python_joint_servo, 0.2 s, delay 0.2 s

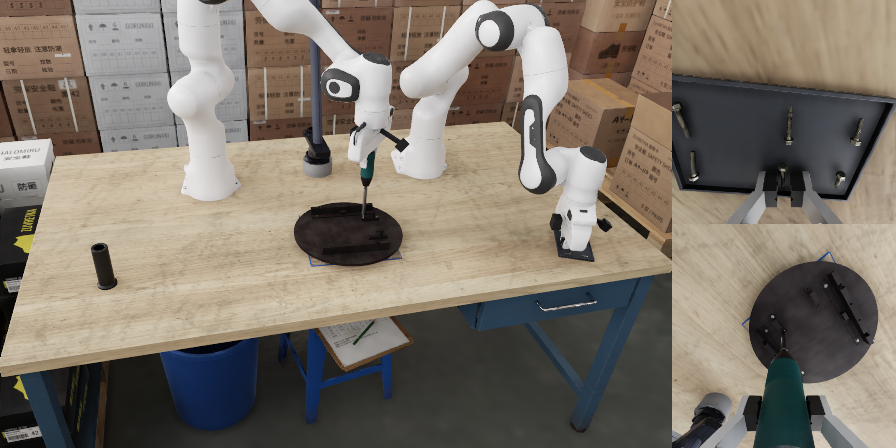R joints 55 2 -1 134 0 44 6, 357 54 222, 0 0 -100, 75 -67 0, 36. L joints -23 35 -1 122 1 23 -136, 570 594 16, 0 0 -100, 94 -35 0, 10. Camera 1710 -426 961, -80 23 -56, 26 97 4
right.servo_j([0.965, 0.039, -0.016, 2.330, 0.000, 0.775, 0.104])
right.gripper.move(0.036)
left.servo_j([-0.408, 0.612, -0.018, 2.134, 0.026, 0.398, -2.375])
left.gripper.move(0.010)

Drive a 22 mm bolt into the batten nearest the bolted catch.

right.servo_j([0.966, 0.038, -0.016, 2.333, -0.001, 0.775, 0.106])
right.gripper.move(0.027)
